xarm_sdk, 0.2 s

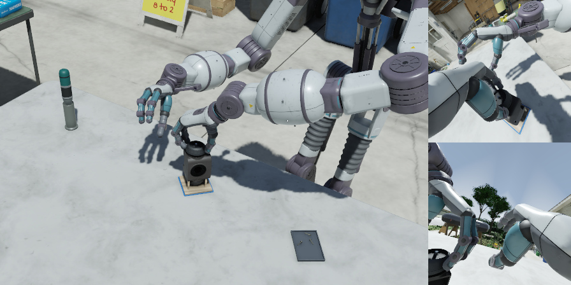R 758 -163 212, 61 58 -54, 59 13 80, 84, tips 21 6 153, 34 110 155, 9 110 154. L 670 -60 159, -6 -6 -100, -49 87 -2, 54, tips 21 -20 153, 34 -94 155, 9 -95 155. Base. Camera 1482 913 1112, -54 -59 -60, -76 64 5
right.set_servo_cartesian([757.8, -163.0, 211.6, 124.1, -15.5, 123.7])
right.set_gripper_position(601)
right.move_thumb(21.2, 5.5, 153.3)
right.move_index(33.7, 110.1, 154.6)
right.move_middle(9.2, 110.0, 154.4)
left.set_servo_cartesian([670.4, -60.2, 158.9, -178.8, -4.3, -150.8])
left.set_gripper_position(383)
left.move_thumb(21.3, -20.3, 153.4)
left.move_index(34.1, -93.5, 154.7)
left.move_middle(8.8, -95.1, 154.6)
base.move(0.0, 0.0, 0.0)

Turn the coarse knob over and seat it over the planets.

right.set_servo_cartesian([757.9, -163.0, 211.7, 124.1, -15.5, 123.7])
right.move_thumb(21.3, 5.3, 153.2)
right.move_index(33.7, 110.3, 154.6)
right.move_middle(9.1, 110.7, 154.4)
left.set_servo_cartesian([670.2, -60.3, 156.9, -178.9, -5.3, -150.3])
left.set_gripper_position(277)
left.move_thumb(21.6, -22.7, 153.2)
left.move_index(33.8, -91.3, 154.4)
left.move_middle(8.8, -93.3, 154.4)
